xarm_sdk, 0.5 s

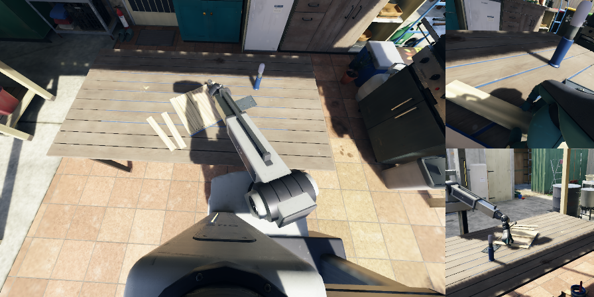R 760 203 9, 27 28 -92, 54 -84 -10, 13, tips 17 25 104, 17 72 105, 7 33 70, -8 28 64, -17 31 56. Base. Camera 10 174 884, 36 1 -93, 3 -100 0
arm.set_servo_cartesian([760.0, 202.6, 8.9, -174.1, -22.2, 30.3])
arm.set_gripper_position(118)
arm.move_thumb(17.3, 24.5, 104.1)
arm.move_index(17.0, 72.1, 104.7)
arm.move_middle(6.8, 32.8, 70.1)
arm.move_ring(-7.9, 28.4, 64.2)
arm.move_little(-17.1, 31.0, 56.3)
base.move(0.0, 0.0, 0.0)

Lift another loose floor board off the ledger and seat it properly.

arm.set_servo_cartesian([758.9, 201.4, 37.5, -174.0, -22.2, 30.3])
arm.set_gripper_position(0)
arm.move_thumb(17.3, 32.9, 101.3)
arm.move_index(18.1, 63.9, 101.5)
arm.move_middle(6.8, 32.9, 69.9)
arm.move_ring(-8.1, 28.3, 64.0)
arm.move_little(-16.7, 31.2, 56.8)
base.move(0.0, 0.1, 0.0)
